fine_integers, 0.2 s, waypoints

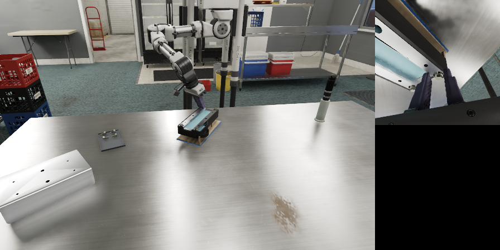R 586 -159 83, -15 39 -91, -87 -48 -6, 22. Base. Camera 1597 -342 520, -88 10 -47, 12 99 -1
58578,-15867,8262,-24461,14200,4889,2166,0,0,0

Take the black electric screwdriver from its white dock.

58677,-15626,10099,-24513,14149,4838,2166,0,0,0
